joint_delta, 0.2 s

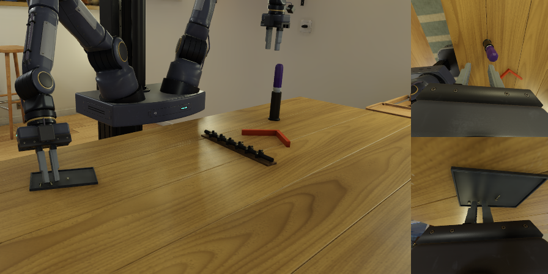R joints 57 36 6 89 17 18 -59, 442 -606 20, 48 -12 -87, 24 97 0, 11. L joints -33 1 -41 97 -20 80 -105, 372 337 283, -1 -1 -100, 98 -18 -1, 38. Torso joints 454. Base. Camera 1264 -976 397, -65 70 -30, 72 69 5

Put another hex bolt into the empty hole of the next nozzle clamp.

R504500503502501499497500 B500500500
